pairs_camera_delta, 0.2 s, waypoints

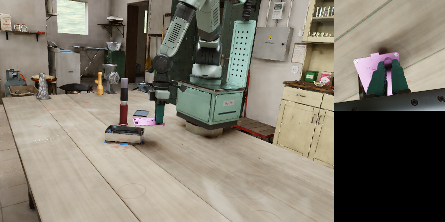R -32 32 1009, -8 96 26, 25 27 -93, 14. Camera 420, 8 -96 -27

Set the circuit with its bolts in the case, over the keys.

position x=-88 y=+12 z=+15 rotation rx=-1.4 ry=+12.5 rz=+3.5 grip=-14
